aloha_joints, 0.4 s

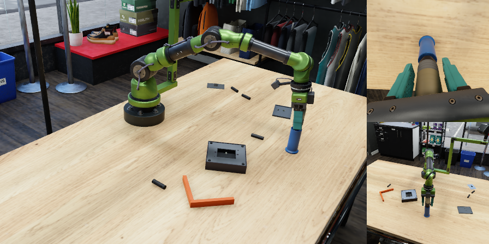R joints -15 54 4 48 -27 83 -22, 581 173 121, 13 4 -99, -28 96 0, 54. Camera 931 -1023 732, -51 72 -48, 80 60 5
[-0.262, 0.944, 0.064, 0.839, -0.474, 1.452, -0.393, 0.58]

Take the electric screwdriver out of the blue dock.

[-0.262, 0.944, 0.064, 0.840, -0.474, 1.450, -0.392, 0.15]
